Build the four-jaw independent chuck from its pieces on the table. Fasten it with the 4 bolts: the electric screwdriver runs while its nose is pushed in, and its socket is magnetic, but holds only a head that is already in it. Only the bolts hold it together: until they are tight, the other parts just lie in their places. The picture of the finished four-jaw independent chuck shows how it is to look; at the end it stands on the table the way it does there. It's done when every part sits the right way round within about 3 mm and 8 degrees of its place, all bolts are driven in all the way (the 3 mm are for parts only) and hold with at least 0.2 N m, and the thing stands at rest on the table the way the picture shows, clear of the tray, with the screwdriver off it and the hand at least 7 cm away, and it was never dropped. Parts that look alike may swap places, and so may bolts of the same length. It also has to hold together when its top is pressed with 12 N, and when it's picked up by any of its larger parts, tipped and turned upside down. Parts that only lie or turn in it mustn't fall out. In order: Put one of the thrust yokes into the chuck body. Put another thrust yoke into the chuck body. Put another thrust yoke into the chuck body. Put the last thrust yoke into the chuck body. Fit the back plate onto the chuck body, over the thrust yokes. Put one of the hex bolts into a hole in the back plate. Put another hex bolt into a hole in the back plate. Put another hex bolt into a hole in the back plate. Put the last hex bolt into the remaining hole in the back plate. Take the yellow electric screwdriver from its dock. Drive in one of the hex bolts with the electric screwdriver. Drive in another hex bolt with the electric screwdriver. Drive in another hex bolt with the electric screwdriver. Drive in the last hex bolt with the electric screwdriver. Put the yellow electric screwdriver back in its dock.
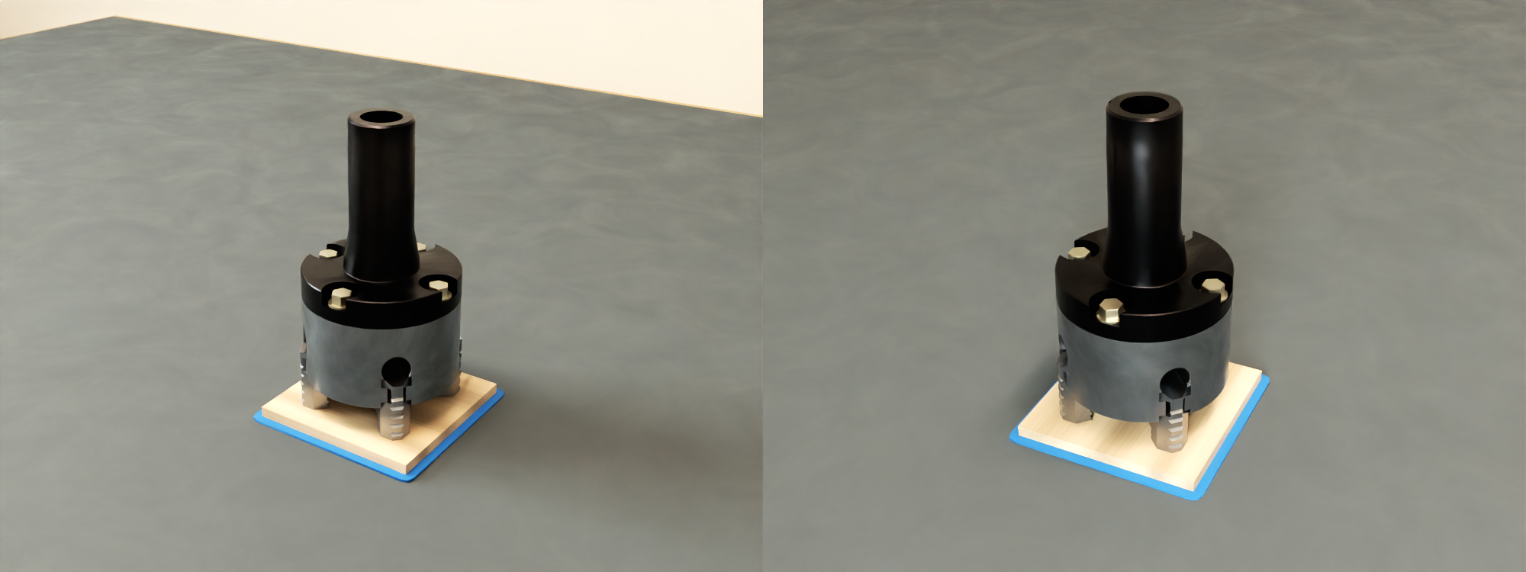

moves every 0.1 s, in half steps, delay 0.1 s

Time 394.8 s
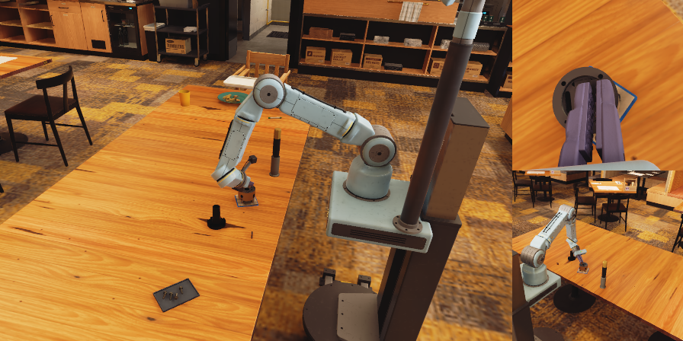C530 R501701572547558567582500443004e511597546

R500502500500498500500
hold
hold
hold
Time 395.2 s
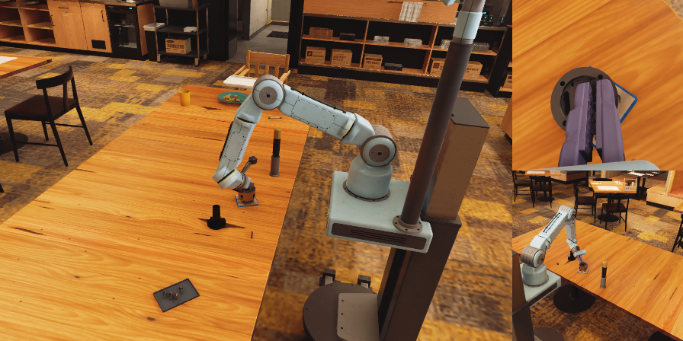C530 R501702572546557568583500444004e510598545

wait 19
R500504500e500504506
R501508498
R500510500500498500500
R500510500
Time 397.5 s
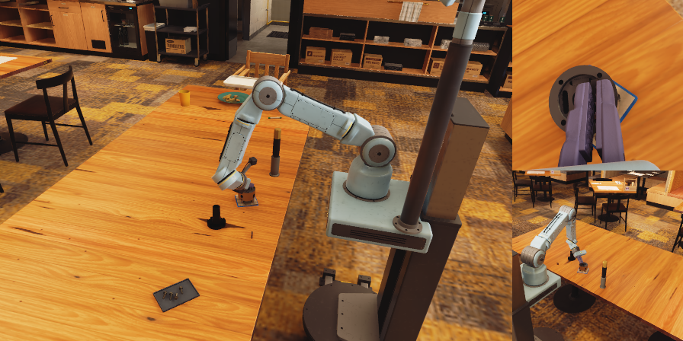C530 R501703572546557568583500444004e510599546

R500508500
R500506500
R501504498
hold
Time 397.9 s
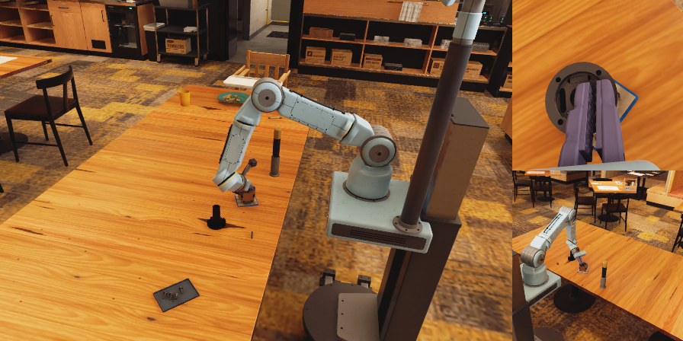C530 R501704572545557568583500445004e509600546

R498502499
R500504500
R500506500
R500506500
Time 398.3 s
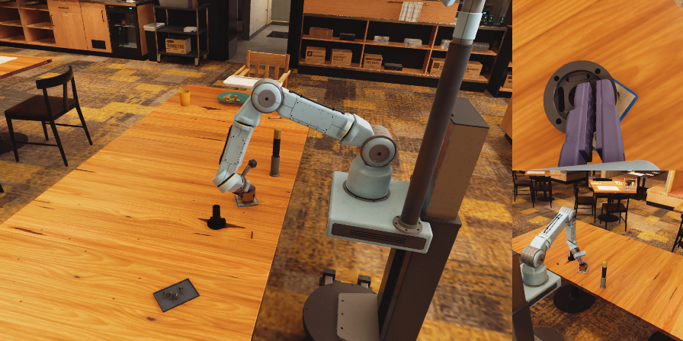C530 R501705572545557568583500445004e509601546

R500506500
hold
R500502500
hold
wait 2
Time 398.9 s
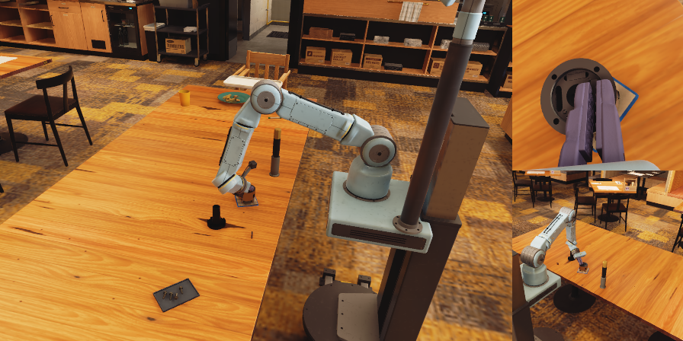C530 R501706572545557568583500445004e509602546

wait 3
R500500500500500500514
R500500500500500500510
hold
hold
R501500498
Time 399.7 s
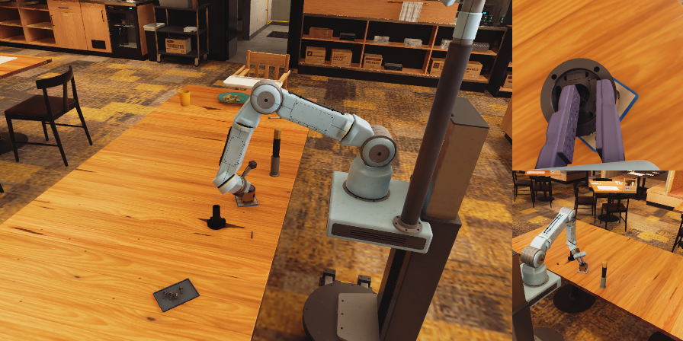C530 R501706572545557568583500445016e509602546

R503500497
R505500498
R505498498
R505498498
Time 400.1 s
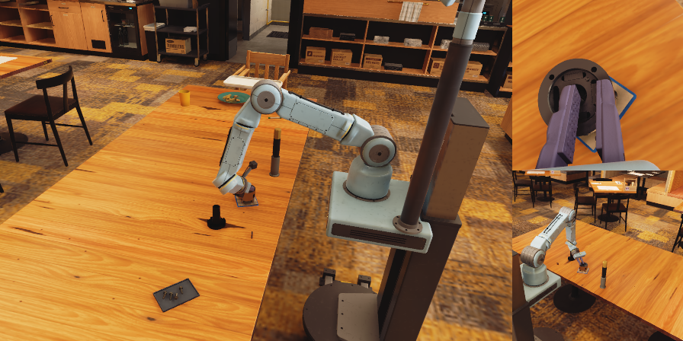C530 R501706571545557568583500445016e509602546

hold
hold
hold
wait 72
R498496499499500502500
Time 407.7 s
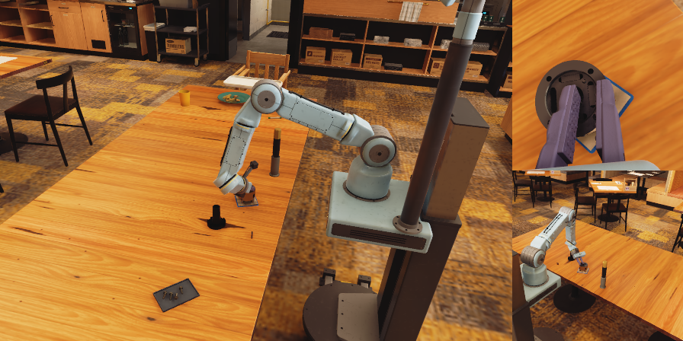C530 R502706571545557568583500445016e509602546

R499488497497500503500
R500478489492498505500
R501474481488498508500
R507474464483498511500
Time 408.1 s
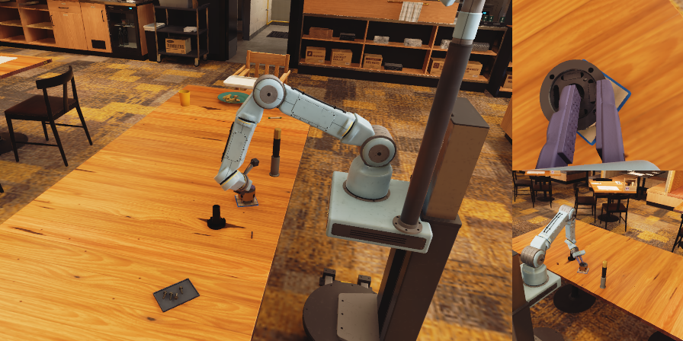C530 R502703570543562566584500445016e511598546

R514478445478498513500
R522484429473496516500
R527494414472496517500e526458512
R532500407472498517500
